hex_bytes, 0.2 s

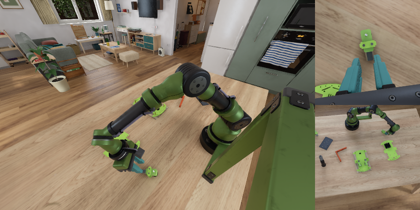R -77 494 156, 42 91 -8, -10 -4 -99, 26. Camera 553, 0 67 74, 100 0 0

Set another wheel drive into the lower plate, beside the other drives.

7BD8298A37F17F0814B8A
